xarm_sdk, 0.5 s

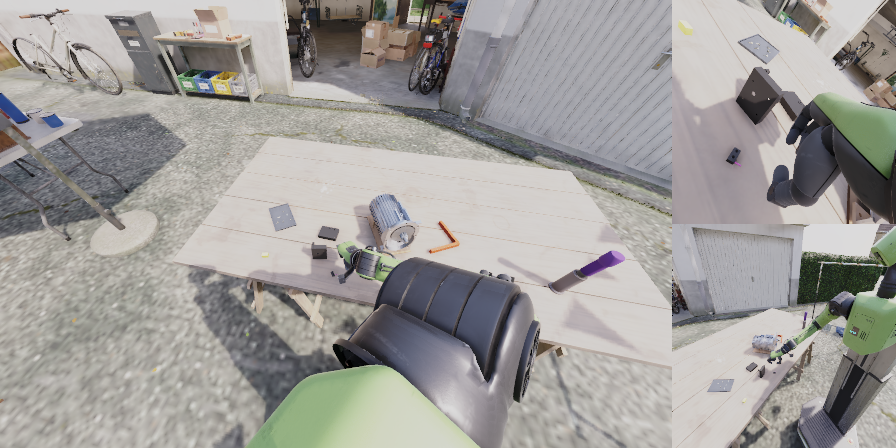R 359 -390 50, 10 -6 -99, 90 -41 11, 17, tips 17 24 107, 17 70 108, 6 43 74, -10 40 66. Base. Head -48 50. Camera 101 -57 769, 43 -48 -76, -74 -67 0
arm.set_servo_cartesian([359.4, -390.3, 50.0, 173.5, 0.9, 65.3])
arm.set_gripper_position(154)
arm.move_thumb(16.8, 24.3, 106.6)
arm.move_index(17.1, 69.9, 107.8)
arm.move_middle(6.5, 43.5, 74.0)
arm.move_ring(-10.4, 40.2, 66.0)
base.move(0.0, 0.0, 0.0)
head.move(-48.0, 49.9)

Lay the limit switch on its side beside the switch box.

arm.set_servo_cartesian([357.1, -387.9, 48.3, 174.1, 1.0, 64.8])
arm.set_gripper_position(155)
arm.move_thumb(16.7, 24.2, 106.6)
arm.move_index(16.5, 69.7, 107.1)
arm.move_middle(6.5, 43.4, 73.6)
arm.move_ring(-10.3, 40.2, 66.1)
base.move(0.1, 0.0, 0.0)
head.move(-47.9, 50.0)
